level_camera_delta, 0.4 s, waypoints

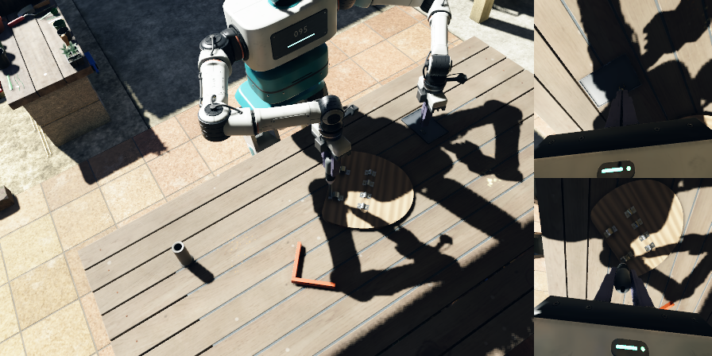R 66 1111 805, 0 100 0, 51 0 -86, 31. L 416 1224 1057, 0 100 0, 17 0 -99, 2. Base. Camera 1287, -10 81 57, 99 12 0

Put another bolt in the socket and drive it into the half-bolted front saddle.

R500504500500500500491 L454496465498597494498 B500500500
